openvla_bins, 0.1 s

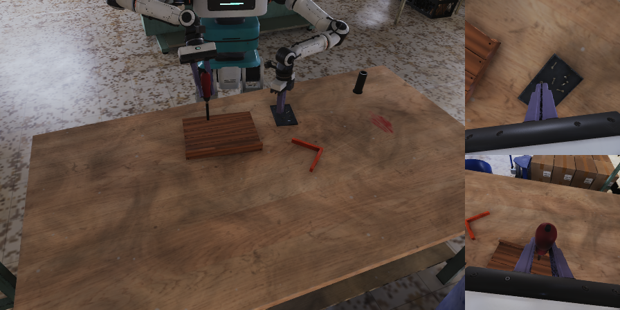R -91 -220 1167, 23 97 6, -94 23 -24, 30. L 214 -202 1480, 2 72 69, 57 -57 59, 2. Base. Camera 1693, 0 -71 -70

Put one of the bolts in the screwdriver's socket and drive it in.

128 128 128 128 128 128 2 123 125 120 129 122 130 11 128 128 128
